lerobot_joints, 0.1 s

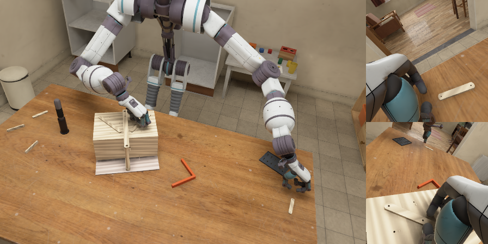R joints 57 25 -49 108 62 -78 -12, 581 76 164, -9 3 -100, 30 96 0, 7, tips 24 39 133, 26 77 136, 9 54 92. L joints 40 63 -26 62 31 -67 88, 611 886 44, 9 -1 -100, -1 -100 1, 9, tips 24 -37 133, 26 -79 136, 9 -55 92. Torso joints 518. Base. Camera 1588 532 1150, -74 -17 -65, -29 95 8
{"right_j1.pos": 56.7, "right_j2.pos": 24.6, "right_j3.pos": -49.2, "right_j4.pos": 108.2, "right_j5.pos": 61.6, "right_j6.pos": -77.6, "right_j7.pos": -11.8, "right_grip.pos": 6, "right_thumb_x.pos": 24.0, "right_thumb_y.pos": 38.7, "right_thumb_z.pos": 133.4, "right_index_x.pos": 26.3, "right_index_y.pos": 77.4, "right_index_z.pos": 135.7, "right_middle_x.pos": 8.9, "right_middle_y.pos": 53.9, "right_middle_z.pos": 92.3, "left_j1.pos": 40.3, "left_j2.pos": 63.0, "left_j3.pos": -25.9, "left_j4.pos": 61.6, "left_j5.pos": 31.1, "left_j6.pos": -67.1, "left_j7.pos": 88.1, "left_grip.pos": 8, "left_thumb_x.pos": 24.2, "left_thumb_y.pos": -37.4, "left_thumb_z.pos": 133.2, "left_index_x.pos": 26.0, "left_index_y.pos": -79.3, "left_index_z.pos": 135.6, "left_middle_x.pos": 8.9, "left_middle_y.pos": -54.5, "left_middle_z.pos": 92.4, "t1.pos": 518.1, "forward.pos": 0.0, "left.pos": 0.0, "turn_left.pos": 0.0}

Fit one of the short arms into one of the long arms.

{"right_j1.pos": 57.1, "right_j2.pos": 24.6, "right_j3.pos": -49.0, "right_j4.pos": 108.3, "right_j5.pos": 61.9, "right_j6.pos": -78.0, "right_j7.pos": -11.5, "right_grip.pos": 6, "right_thumb_x.pos": 24.1, "right_thumb_y.pos": 38.2, "right_thumb_z.pos": 133.4, "right_index_x.pos": 26.3, "right_index_y.pos": 77.0, "right_index_z.pos": 135.6, "right_middle_x.pos": 8.9, "right_middle_y.pos": 54.0, "right_middle_z.pos": 92.5, "left_j1.pos": 40.3, "left_j2.pos": 63.0, "left_j3.pos": -25.9, "left_j4.pos": 61.6, "left_j5.pos": 31.1, "left_j6.pos": -67.1, "left_j7.pos": 88.1, "left_grip.pos": 8, "left_thumb_x.pos": 24.3, "left_thumb_y.pos": -37.0, "left_thumb_z.pos": 133.2, "left_index_x.pos": 26.0, "left_index_y.pos": -79.2, "left_index_z.pos": 135.5, "left_middle_x.pos": 8.9, "left_middle_y.pos": -54.5, "left_middle_z.pos": 92.6, "t1.pos": 518.1, "forward.pos": 0.0, "left.pos": 0.0, "turn_left.pos": 0.0}
